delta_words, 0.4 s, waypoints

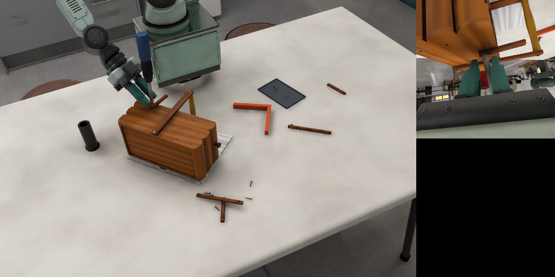R -234 732 917, 61 68 -40, 55 0 83, 21. Camera 920, -5 70 71, 100 8 0

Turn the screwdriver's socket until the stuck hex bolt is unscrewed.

R left 1 down 1 away 1 close 21
